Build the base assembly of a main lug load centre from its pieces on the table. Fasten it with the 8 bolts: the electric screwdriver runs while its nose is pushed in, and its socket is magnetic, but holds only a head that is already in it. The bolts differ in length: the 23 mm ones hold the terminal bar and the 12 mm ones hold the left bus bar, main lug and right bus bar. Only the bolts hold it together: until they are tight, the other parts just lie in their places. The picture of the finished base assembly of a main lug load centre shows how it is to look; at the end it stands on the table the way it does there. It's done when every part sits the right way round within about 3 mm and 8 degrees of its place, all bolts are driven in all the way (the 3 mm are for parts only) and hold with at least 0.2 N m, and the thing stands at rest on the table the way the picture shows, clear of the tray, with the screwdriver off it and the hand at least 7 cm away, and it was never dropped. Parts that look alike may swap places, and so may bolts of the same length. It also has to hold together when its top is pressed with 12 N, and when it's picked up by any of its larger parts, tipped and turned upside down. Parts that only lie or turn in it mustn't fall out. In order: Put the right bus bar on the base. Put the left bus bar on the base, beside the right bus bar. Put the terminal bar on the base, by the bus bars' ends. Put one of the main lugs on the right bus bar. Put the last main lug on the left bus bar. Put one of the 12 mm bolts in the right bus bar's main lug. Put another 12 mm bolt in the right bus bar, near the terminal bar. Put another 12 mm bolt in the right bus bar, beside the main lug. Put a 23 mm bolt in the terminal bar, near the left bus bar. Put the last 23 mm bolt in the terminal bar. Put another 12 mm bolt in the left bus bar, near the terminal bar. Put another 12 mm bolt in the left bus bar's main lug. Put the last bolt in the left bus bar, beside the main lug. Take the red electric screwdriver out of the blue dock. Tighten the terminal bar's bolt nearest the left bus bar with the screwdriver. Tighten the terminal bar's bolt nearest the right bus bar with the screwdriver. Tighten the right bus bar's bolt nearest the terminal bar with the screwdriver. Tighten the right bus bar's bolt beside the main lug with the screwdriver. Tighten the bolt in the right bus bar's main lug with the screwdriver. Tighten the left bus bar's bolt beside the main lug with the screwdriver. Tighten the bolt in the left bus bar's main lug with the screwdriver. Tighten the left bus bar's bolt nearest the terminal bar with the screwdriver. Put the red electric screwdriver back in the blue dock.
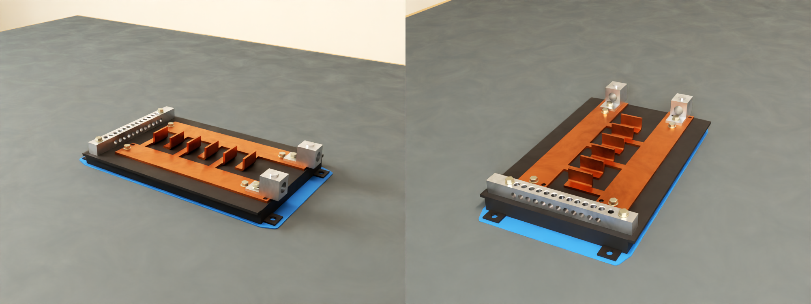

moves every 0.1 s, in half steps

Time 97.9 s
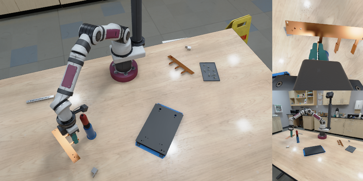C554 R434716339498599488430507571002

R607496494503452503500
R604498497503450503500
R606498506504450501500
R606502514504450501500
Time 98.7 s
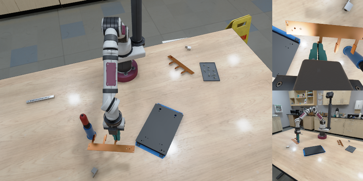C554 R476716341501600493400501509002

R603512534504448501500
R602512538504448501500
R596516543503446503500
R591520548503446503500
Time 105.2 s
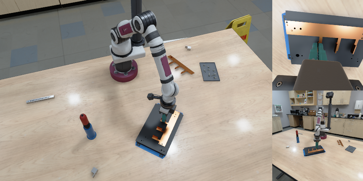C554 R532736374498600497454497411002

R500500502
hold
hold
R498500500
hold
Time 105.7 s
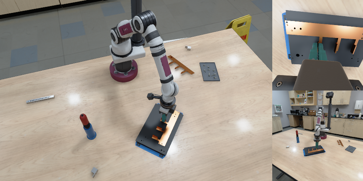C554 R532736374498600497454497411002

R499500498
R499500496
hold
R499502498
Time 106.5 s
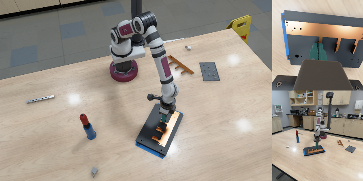C554 R532737374498600497454497411002

R500502500
R500504500
hold
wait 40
R500502500500500500514
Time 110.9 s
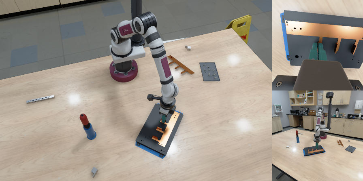C554 R532737374498600497454496411002

R500502500500500500508
hold
hold
hold
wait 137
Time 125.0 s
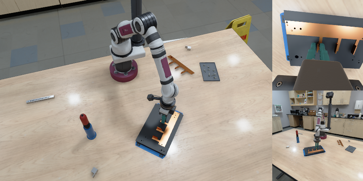C554 R532737374498600497454496411010

R500496500
R500490500
R503480505500502502500
R508472510501506502500
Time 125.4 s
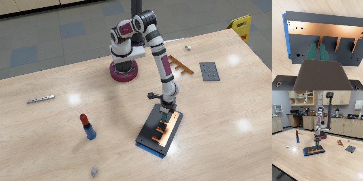C554 R533734375497600497453496412010

R518468519501512502505
R533468533503522505500
R546470549502530509511
R557478562501540513500
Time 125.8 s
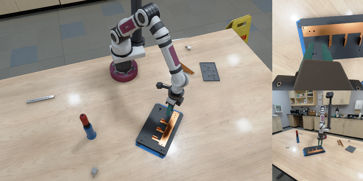C554 R539728381493600498441495419021

R562484573500546515507
R562488582498548516500
R559490587494550515506
R556490590490550514500
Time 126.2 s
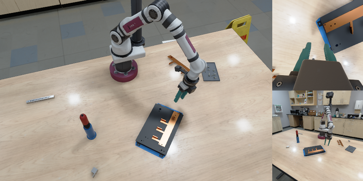C554 R553725401480598499416482449034

R550490595486550515507
R545492598484550515500
R539498600480550514507
R530504602476548513500
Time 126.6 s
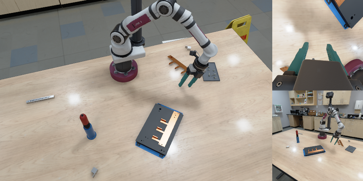C554 R562723422468595494406468487048

R524508603473548510507
R519512604469548509500
R513514602466548506507
R507514603462548503500
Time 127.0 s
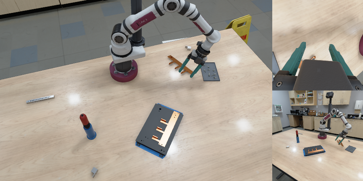C554 R566725441460590485410464523062

R501514603459546500507
R496516606455544497500
R486520604456542493509
R478524594457538491500
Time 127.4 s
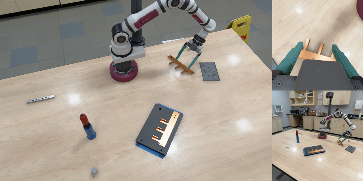C554 R564729466454583468425483564078

R475526574463530491500
R477528550473522491500
R483524527485514494500
R487516509494508499500
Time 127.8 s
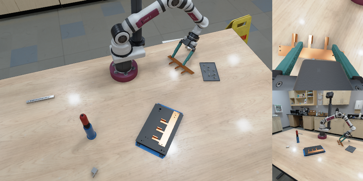C554 R560734476453578459435500576078

R491510502498504500500
hold
hold
hold
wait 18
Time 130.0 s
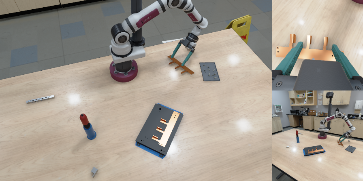C554 R559735476453578460435500576078

R497502497
R493506494
R492512492
R490518489
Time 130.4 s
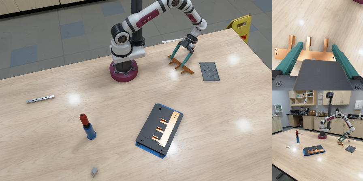C554 R558736475453578460435500576078

R488520489
R488518489
R490514491
R493508494
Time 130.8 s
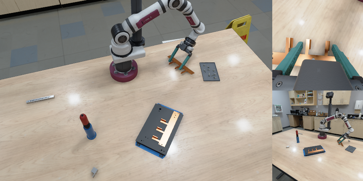C554 R555740472453578460435500576078

R497504497
R500502498
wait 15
R500500500500500500460
R500500500500500500460
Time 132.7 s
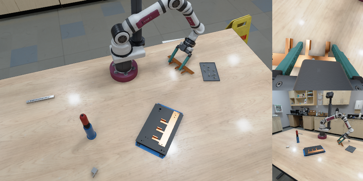C554 R555741472453578460435500576078

R500500500500500500460
R500500500500500500460
R500500500500500500490
R500500500500500500490
R500500500500500500490
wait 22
R500498500
R500492500
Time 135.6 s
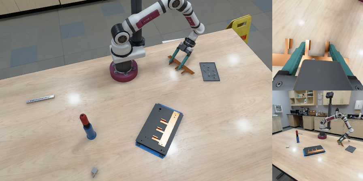C554 R555741472453578460435500576063

R500482498501496502500
R501470496505488505500
R502460490510478511500
R504454483514466518500
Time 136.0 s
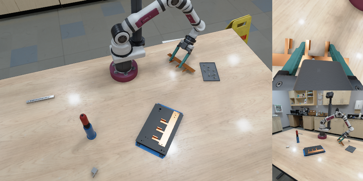C554 R555736471453578459431496572063

R506454475518452525500
R510458469523442533500
R511462466525436539500
R512468462527434542500
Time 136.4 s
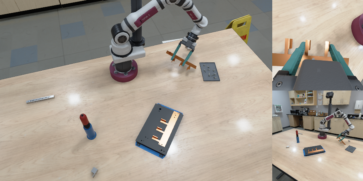C554 R557725464454575453412466533063

R510474459526436544500
R506476460525438548500
R505480462525438550500
R505486462526440552500
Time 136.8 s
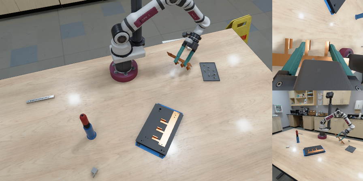C554 R559720455453569445426435482063

R506492460526442554500
R504496460528444554500
R502502461527446556500
R500508461527448558500
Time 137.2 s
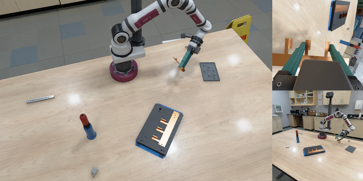C554 R560719446451561438473421445063

R500512459528450561500
R500514461529454563500
R498516460529456563500
R498520460529458565500
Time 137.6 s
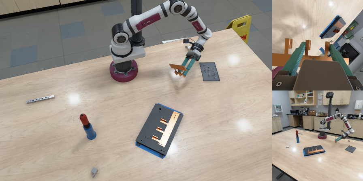C554 R560722439448552433523433430063

R498526460531462566500
R495532462531466566500
R492536465529468559500
R493536471525474550500
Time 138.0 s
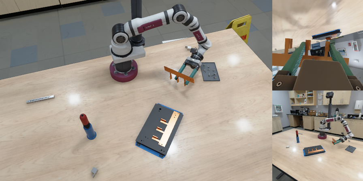C554 R559730429444540428570477432063

R497534479519482538500
R499532487513490524500
R500526492505494512500
R499518496
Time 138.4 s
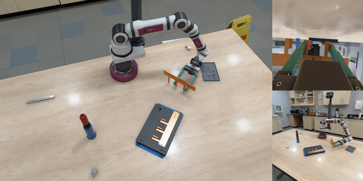C554 R559737426443536426579499438063

R500510498
R500504500
hold
hold
hold
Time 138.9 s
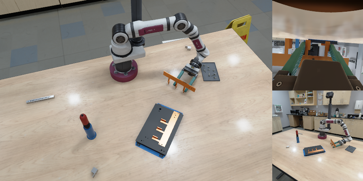C554 R559738426443536426579499438063

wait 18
R500500500
R500504500
R500506502
R500506502
R502506500
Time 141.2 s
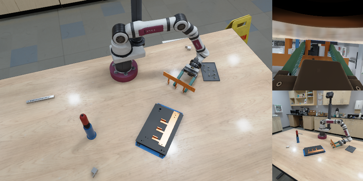C554 R559739426443536426579499438063

hold
R500504500
R500504500
R500500500
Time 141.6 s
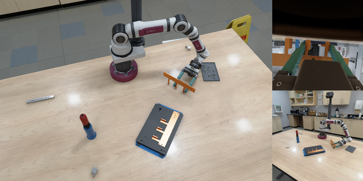C554 R559740426443535426579499438063

hold
hold
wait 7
R500500500500500500516
hold
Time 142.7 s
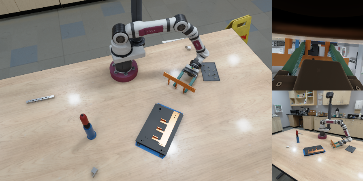C554 R559740426443536426579499438063

hold
hold
hold
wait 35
R501498502
